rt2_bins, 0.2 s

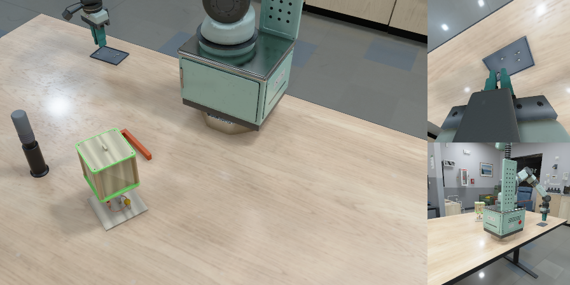R -59 -548 51, -4 2 -100, 26 97 1, 12. Camera 950 440 893, -63 -34 -70, -48 88 1

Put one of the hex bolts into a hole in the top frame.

0 130 128 123 128 130 77 223
